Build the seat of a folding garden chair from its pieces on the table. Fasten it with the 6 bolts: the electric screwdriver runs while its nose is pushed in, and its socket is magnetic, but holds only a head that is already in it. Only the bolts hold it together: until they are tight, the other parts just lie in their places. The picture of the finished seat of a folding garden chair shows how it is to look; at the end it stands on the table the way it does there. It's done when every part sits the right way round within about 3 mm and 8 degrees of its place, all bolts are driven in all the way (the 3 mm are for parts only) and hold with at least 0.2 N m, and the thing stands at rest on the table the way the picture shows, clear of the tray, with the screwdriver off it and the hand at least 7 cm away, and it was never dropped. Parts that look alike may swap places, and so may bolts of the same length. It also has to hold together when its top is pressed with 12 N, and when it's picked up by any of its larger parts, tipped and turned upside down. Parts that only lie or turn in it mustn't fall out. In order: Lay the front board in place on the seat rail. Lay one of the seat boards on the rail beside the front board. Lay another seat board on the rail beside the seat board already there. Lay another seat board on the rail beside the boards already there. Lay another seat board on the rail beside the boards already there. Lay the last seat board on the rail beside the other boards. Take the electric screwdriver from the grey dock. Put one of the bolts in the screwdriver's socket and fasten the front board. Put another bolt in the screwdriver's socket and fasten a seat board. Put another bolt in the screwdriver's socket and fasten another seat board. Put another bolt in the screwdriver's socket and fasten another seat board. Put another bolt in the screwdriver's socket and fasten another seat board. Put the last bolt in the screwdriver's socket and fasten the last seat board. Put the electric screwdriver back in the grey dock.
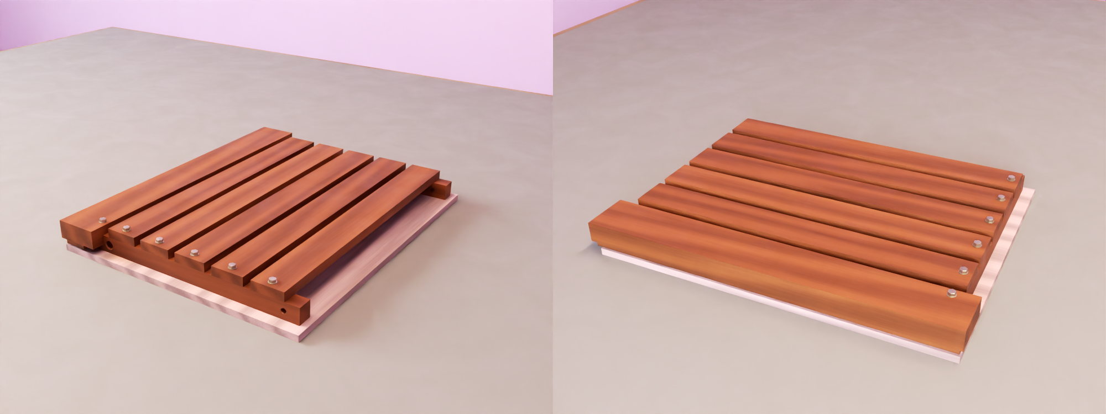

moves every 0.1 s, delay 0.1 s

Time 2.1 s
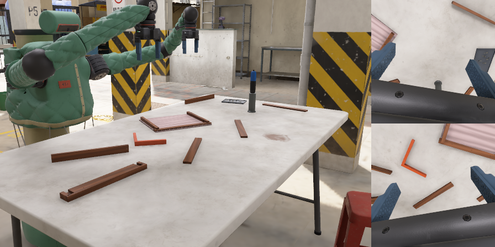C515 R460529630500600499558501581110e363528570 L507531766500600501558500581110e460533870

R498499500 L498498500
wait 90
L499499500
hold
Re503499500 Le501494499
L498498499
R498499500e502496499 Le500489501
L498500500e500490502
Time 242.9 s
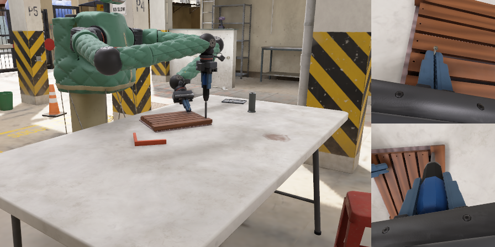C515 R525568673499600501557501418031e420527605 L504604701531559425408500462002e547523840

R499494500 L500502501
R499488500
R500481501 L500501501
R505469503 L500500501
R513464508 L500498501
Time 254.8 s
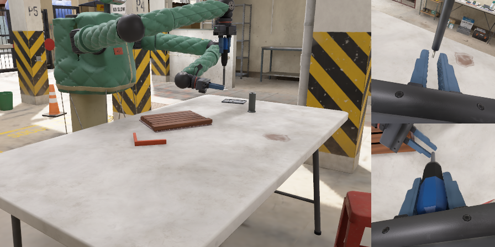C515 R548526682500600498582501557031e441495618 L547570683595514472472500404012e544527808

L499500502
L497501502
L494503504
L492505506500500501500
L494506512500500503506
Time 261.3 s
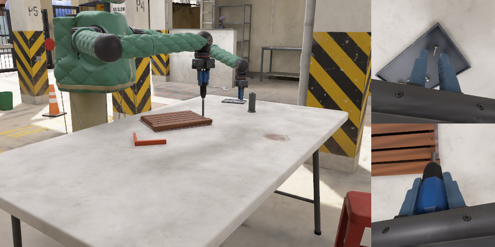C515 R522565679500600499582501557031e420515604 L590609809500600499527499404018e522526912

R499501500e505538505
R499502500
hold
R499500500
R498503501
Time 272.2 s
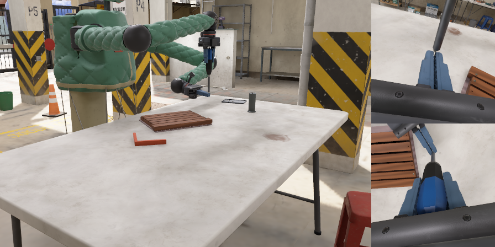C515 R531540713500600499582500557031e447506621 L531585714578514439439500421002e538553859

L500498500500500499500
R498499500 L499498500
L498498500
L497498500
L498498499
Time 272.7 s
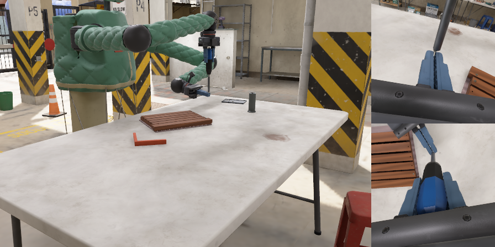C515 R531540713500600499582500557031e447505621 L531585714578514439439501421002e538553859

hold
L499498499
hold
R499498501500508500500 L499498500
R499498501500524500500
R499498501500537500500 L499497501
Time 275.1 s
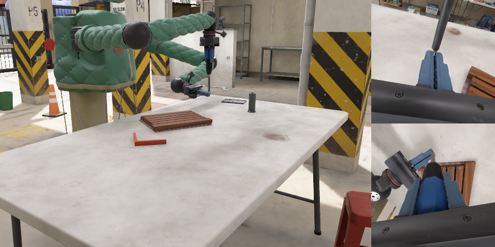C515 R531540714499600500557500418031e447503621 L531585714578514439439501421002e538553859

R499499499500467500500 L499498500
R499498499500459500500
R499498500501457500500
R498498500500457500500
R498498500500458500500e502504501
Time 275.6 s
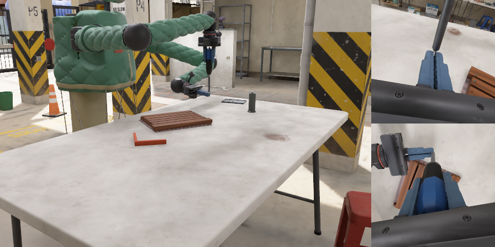C515 R531540713499600500592500461031e447504621 L531585714578513439439501421002e538553859

R498498500500457500500
R499498500500457500500
R499500500500457501500
R499497499500461501500
R499497500500474500500
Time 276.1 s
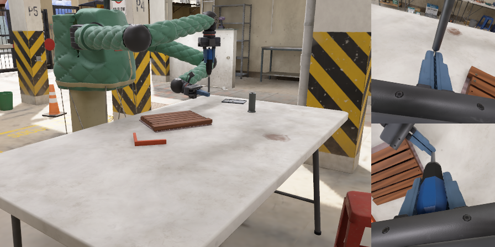C515 R531540713500600499593500537031e447505621 L531585714578513439439501421001e537552859

L499498500
hold
hold
R498498500
hold
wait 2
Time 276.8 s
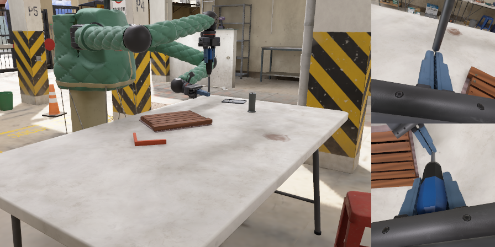C515 R531540713501600499582500557031e447506621 L531585714578513439439501421002e537552859

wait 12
R499498500500500501500
hold
hold
R498497500
hold
hold
hold
hold
hold
hold
hold
hold
hold
hold
L499499500500500500515
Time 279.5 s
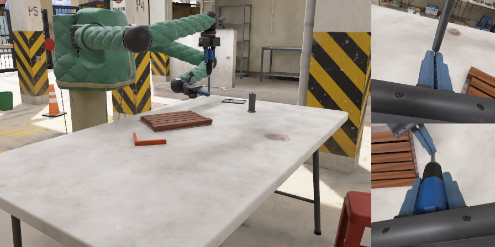C515 R531541713500600499582500557031e447506621 L531584714578513439439501421002e537552859

L499499500500500500510
hold
hold
hold
L497500501
L495502503
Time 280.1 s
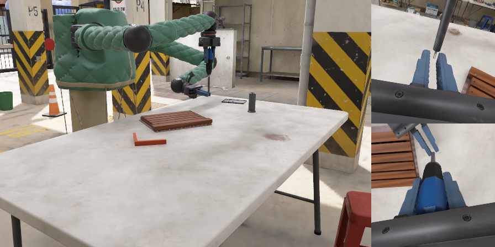C515 R531540713500600499582501557031e447506621 L531585714578513439439501421012e537552859

L493504506500500501500
L493505509499499502506
L497505515499499506500
L503505521498498511500
L511502527497497516500
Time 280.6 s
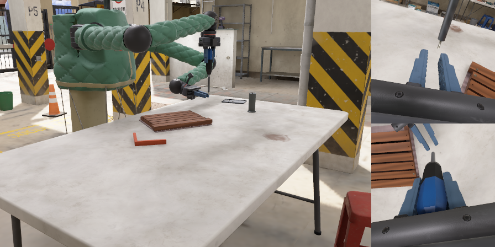C515 R531540713500600499582501557031e447506621 L529587718578516440439497421018e536554863

L515500531496496520500e494486538
R498498500 L518498533496494522500
R497498498 L520499535496493524500
R495500493 L521500535496492524500
R492503488 L520500535497491523500
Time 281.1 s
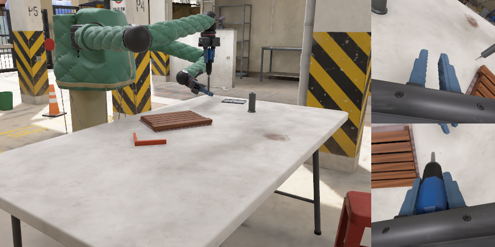C515 R531541713500600499582501557031e447506621 L537588735573540444452471417018e532547883

R488507480 L519500534497490522500e491479532
R485511474 L519501535498489522500
R483514470 L519501535498489522500
R483517469 L519501534499488521500
R484518469 L520503535500487521500
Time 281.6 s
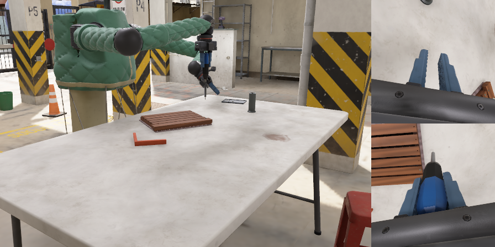C515 R525546702500600499582501557031e437510614 L548589753561565454484452413018e526537902

R485520470 L520504537500485521500
R487520476 L518503536501485520500
R489519482 L518503536502485519500
R493514490 L519504536502484519500e496489509
R496511495 L519505536503483518500
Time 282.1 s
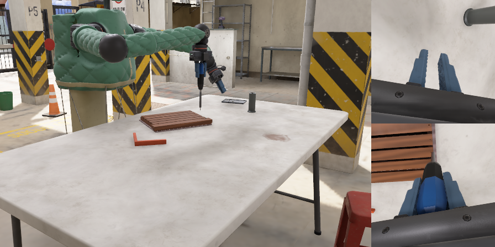C515 R518558688500600499582501557031e424516606 L559591772543584468525454415018e520529914

R498506499 L519505535504483517500
R499502499 L519505535505482517500
L519506537506481517500
L518508537507482516500
R498497500 L516509534507483514500
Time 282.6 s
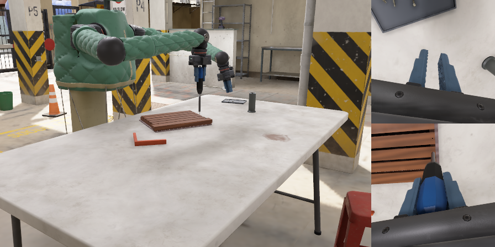C515 R518562687499600499582501557031e423518605 L570594791521596484564474427018e517526918

L515509531507483513500e506500492
L512512525507486510500
L510516519505490507500
L506520511503494504500
L503519505502497502500
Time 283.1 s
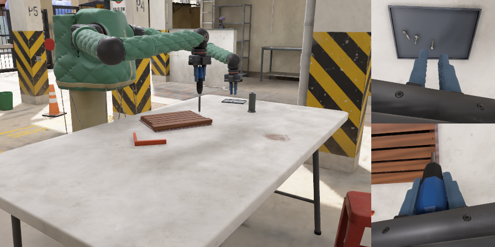C515 R518562687500600499582501557031e422518605 L577602806503600498584497446018e518526917

L500515501
L500508500
L499503500
hold
hold
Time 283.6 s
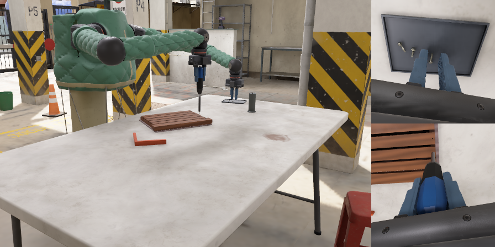C515 R518562687500600499582501557031e422518605 L579609808500600500585500448018e518528916

hold
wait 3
R499498500
R499501500
R499503499
R499504499
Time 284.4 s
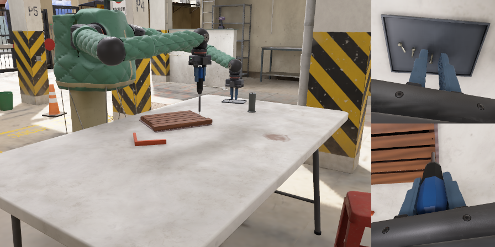C515 R518562687500600499582501557031e423518605 L579609808501600500585499448018e518528916

R499503499
R499504500
R499504500
R499504500
R499503500
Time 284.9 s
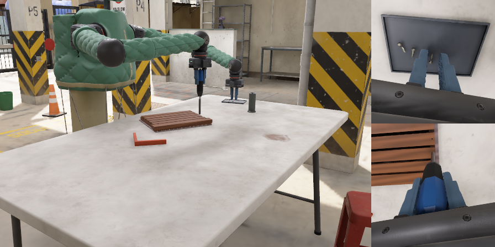C515 R518565687499600499582501557031e423520605 L579609808501600500585499448018e518528916

R499504500
R498503500
hold
R497502500
R498503499
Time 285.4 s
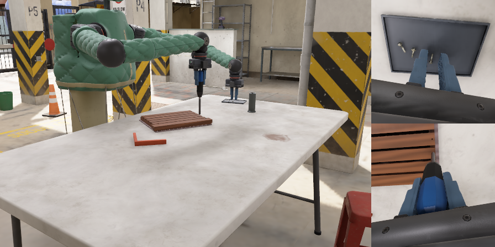C515 R518566687500600498582501557031e423520606 L579609808501600500585499448018e518528916

hold
hold
R499503499
hold
hold
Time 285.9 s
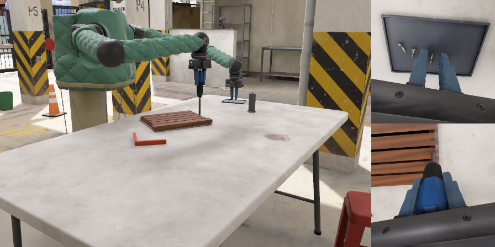C515 R518566687500600499582501557031e422520605 L578609808501600500585499448018e518529916

R498502500
hold
hold
hold
Re503527505
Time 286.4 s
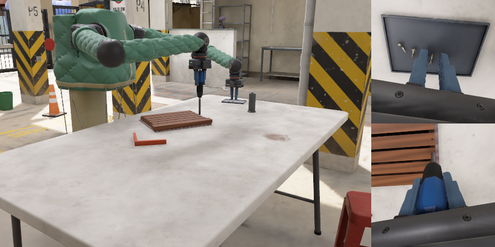C515 R518567687500600499582501557031e422520605 L578609808501600500585499448018e518529916

R498503500
hold
hold
hold
L499498500500499500495
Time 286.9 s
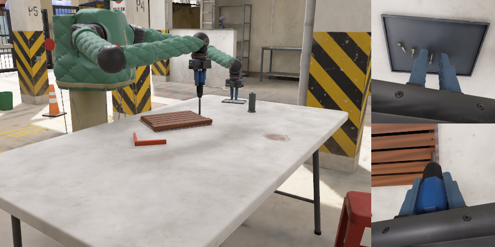C515 R518567687500600499582501557031e422526606 L579609807501600500585499448018e518529916

R499503499 L498500499500497500500
L497502498500496500500
L498503498
R498503500 L499503499
R498504500 L499503500
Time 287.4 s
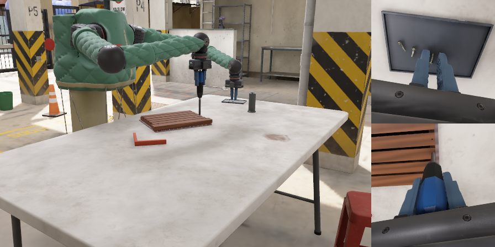C515 R518567687499600499582501557031e423526606 L578610807501600500587499451013e519529916

L499504500
L499504499
L499503499
L499502500
L499498500
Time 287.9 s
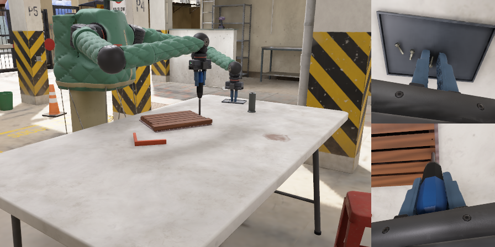C515 R518567687500600499582501557031e423527606 L578613807500600500587499451013e519530915

hold
hold
hold
hold
hold
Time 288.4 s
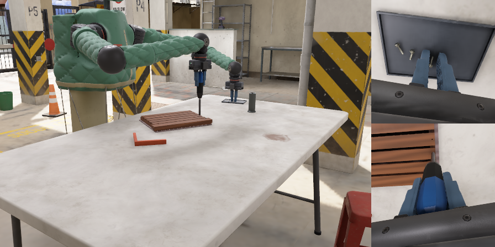C515 R518567687499600499582501557031e423527606 L578613807500600500587499451013e519530915

L499498500500500499487
R498503499
hold
R498503500 L498499499
R499503500
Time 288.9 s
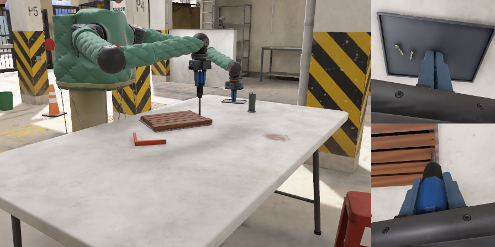C515 R518568687500600499582501557031e422527606 L578613807501600500587499451002e518530916

hold
R499503499
hold
R498503500
R498503500
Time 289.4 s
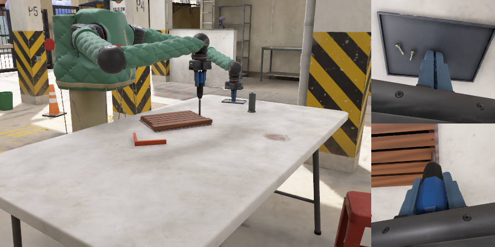C515 R518568687499600499582501557031e423527606 L578613807501600500587499451002e518530916

hold
hold
L499495500
L499490499
R498504499 L498482497500499500500
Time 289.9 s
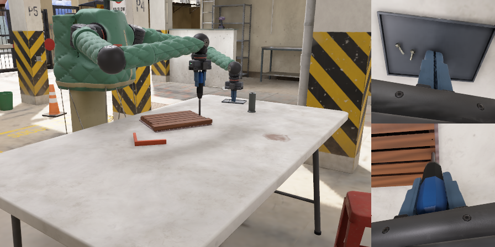C515 R518568687500600498582501557031e423527606 L578612807501600500587499451002e518530916

L495476494500498500500
R498503499 L490474488499495498500
L484474481497492497500
L477478472496488497500
L473484465495486496500
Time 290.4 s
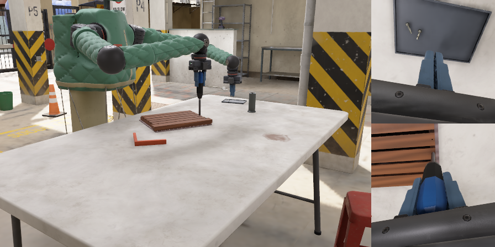C515 R518568687500600499582501557031e422527606 L574602802504600498591496458002e519528916

R499504500 L469488460494485496500e510504484
L467489460494485496500
L466489459493484496500
L467492460493484496500
L468492460492485497500
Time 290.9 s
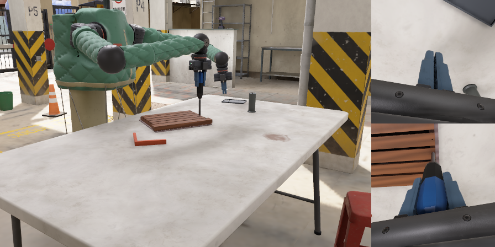C515 R518568687499600499582501557031e423526606 L559595782513599490598486485002e522530910

R498503500 L468493459492485497500e514512473
L466494457492484497500
L466495456492484497500
L466495457491485498500
L466495458491485498500
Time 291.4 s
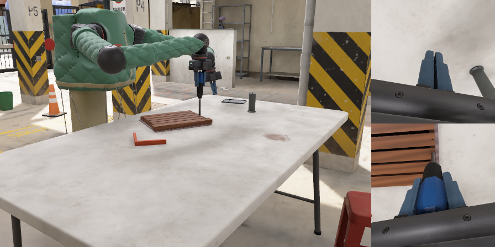C515 R518568687500600499582501557031e423527606 L542592760523595481597480516002e529537897

L468496460491485498500e511520461
L468497459490486498500
L467500461490486499500
L466502461489486499500e505529456
L467502461489486499500
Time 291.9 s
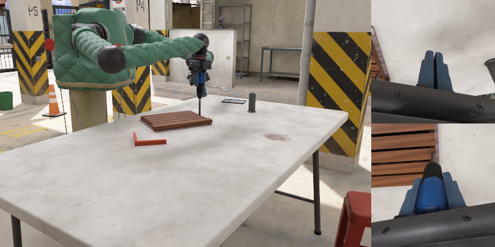C515 R518568687500600499582501557031e423527606 L525591738532591472588483545002e534549877

R499504500 L466501461489486499500
R499503500 L466502461489486500500
L468505462489487500500e494531454
L472509466490489500500
L478511473492491500500
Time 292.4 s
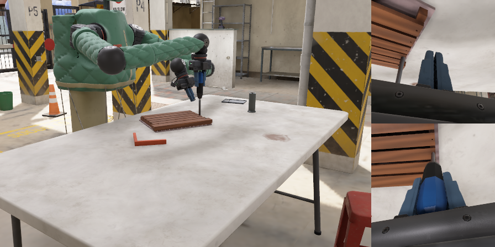C515 R518568687500600499582501557031e423527606 L508594717541584464573493568002e534565852

L485515484495494500500
L490517491496497500500
L495515496498499500500
L498510499e497504500
L499505501
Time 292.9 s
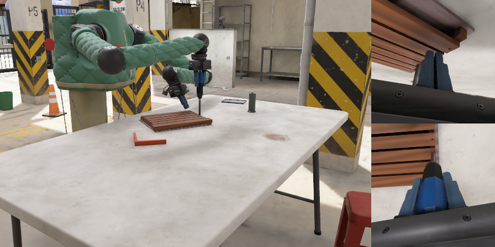C515 R518568687500600499582501557031e423527606 L501602708544581461566500575002e529576843

hold
hold
hold
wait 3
L499500501
L500501501
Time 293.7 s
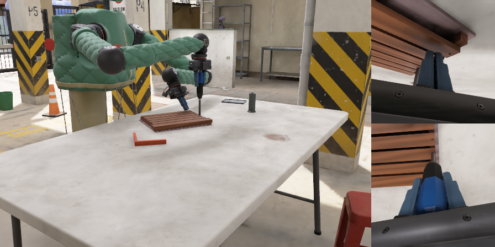C515 R518568687500600499582501557031e423527606 L501603708544581461566500575002e529576843

L500502501
R499502501 L500502502
R499498500 L500502502
R499493500
R501486501 L500500501
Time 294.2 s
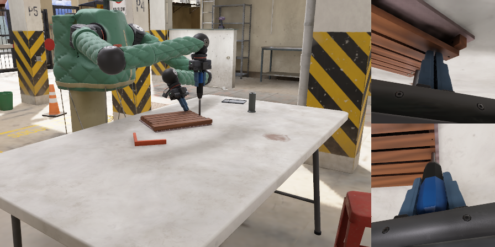C515 R518567687500600499582501557031e423527606 L501604709544581461566500575002e528576844

R503478503
R511469508 L500499501
R519465512 L500497502
R526462516 L506489501498500498500
R529462518e534477519 L514480501494502495500
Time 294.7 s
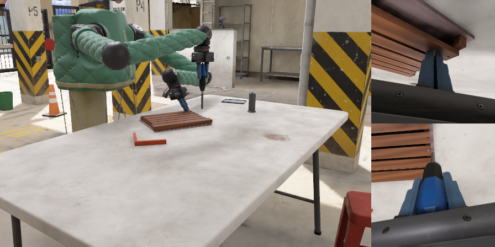C515 R523556689499600499582501557031e429522609 L501604709544581461566500575002e528576844

R532462521e534464521 L526473500490504491500e506484524
R533463522 L538470501486506488500
R532464521 L545469501483506486500e501482542
R532468520e532478526 L548472500481507484500
R529471517e526467523 L550472499481507483500
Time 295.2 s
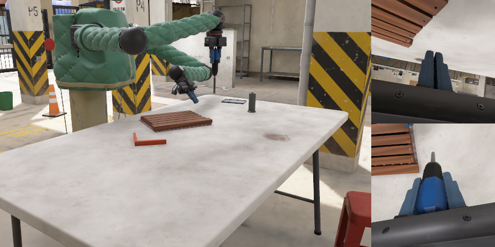C515 R539538699499600499582501557031e445507620 L517592709553564444571502570002e530569857

R522477513 L549475500481507483500e492500538
R513485508e514487514 L547478499482506484500
R506492503 L542480498483505485500
R501493500 L534480495487504488500
L523488495492503492500
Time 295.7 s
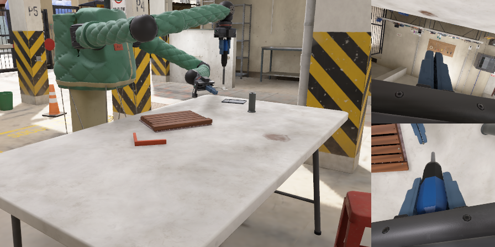C515 R550528705500600499582501557031e453495627 L543579709559525423579501561002e526567875

L515488494495501495500
L506492495e504504494
L501495497
L499497499
hold
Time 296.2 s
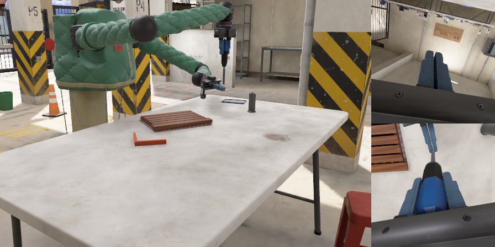C515 R550529705499600499582501557031e454496628 L550575707558514420581499559002e525570876

hold
hold
hold
hold
L499497499
L499493498
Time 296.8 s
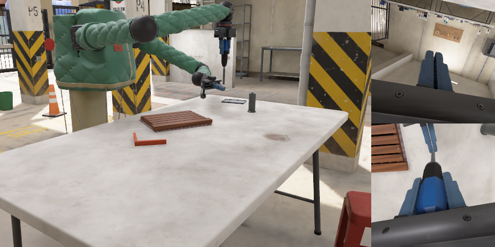C515 R550529705500600499582501557031e454496628 L550575707558514420581500559002e526569876

L499491498
L499492499
L498495500
hold
L498498500
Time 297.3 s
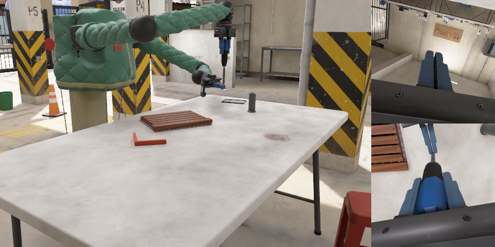C515 R550528705499600499582501557031e454496628 L550572706558515420581500559002e526568875

L498498499
L499498499
L500498499
L500497500
L499497501
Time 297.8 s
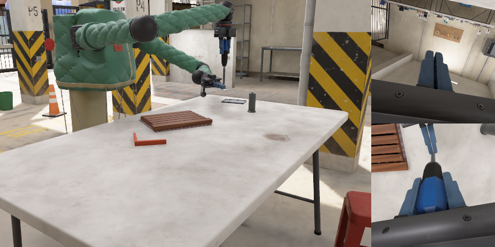C515 R550529705500600499582501557031e454496628 L550572706558514420581500559002e526568875

hold
hold
R499499499499509500500 L498497499
R499499500499526500500e503498503
R498499500500538500500
